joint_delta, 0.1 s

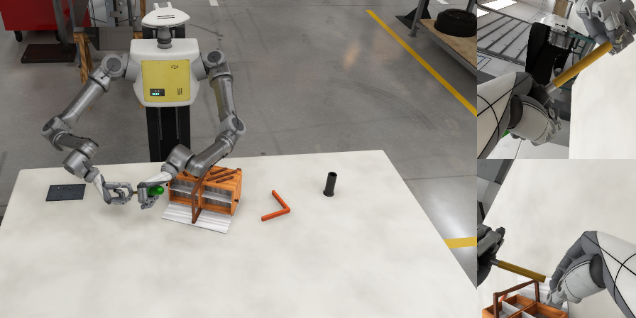R joints 42 46 -27 95 89 -63 98, 715 -153 152, -8 99 -15, 62 -7 -78, 0, tips 19 45 123, 20 57 124, 7 47 75, -11 44 67. L joints 67 17 -38 53 -111 33 124, 851 -95 181, 67 -14 -73, -21 91 -37, 0, tips 22 -64 115, 22 -41 73, 6 -40 74, -10 -36 68. Torso joints 632. Base. Camera 2077 -5 1333, -78 15 -60, 15 99 5

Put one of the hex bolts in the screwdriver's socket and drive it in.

R500500500501500500500500t501503499i501497499m500500500r500500500 L501501500501499503503500t502492494i500492487m500491488r498489491 B500500500
